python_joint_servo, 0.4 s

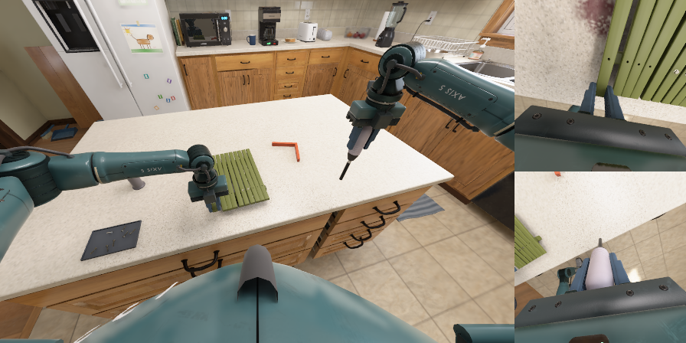R joints 89 49 -76 85 -92 103 34, 519 -293 254, 1 0 -100, 3 -100 0, 33. L joints 78 37 -99 98 -99 76 78, 439 147 49, -5 -1 -100, 27 -96 0, 17. Torso joints 379. Base. Head 0 45. Camera 111 0 550, 71 0 -71, 0 -100 0
right.servo_j([1.549, 0.848, -1.323, 1.484, -1.610, 1.797, 0.597])
right.gripper.move(0.033)
left.servo_j([1.361, 0.645, -1.731, 1.714, -1.734, 1.328, 1.364])
left.gripper.move(0.017)
torso.move(0.379)
base.move(0.000, 0.000, 0.000)
head.move(0.001, 0.784)

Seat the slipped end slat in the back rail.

right.servo_j([1.549, 0.848, -1.323, 1.485, -1.609, 1.798, 0.597])
right.gripper.move(0.000)
left.servo_j([1.345, 0.661, -1.747, 1.740, -1.786, 1.296, 1.374])
left.gripper.move(0.000)
head.move(-0.001, 0.784)
